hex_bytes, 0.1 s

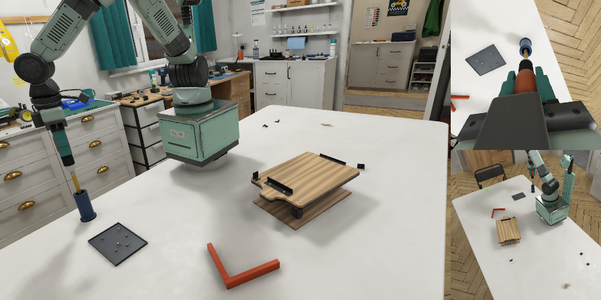R -477 277 702, 0 100 0, -58 0 81, 34. Camera 517, -3 41 91, 100 8 0

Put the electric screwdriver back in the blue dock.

7FA8048A5800800800FEC
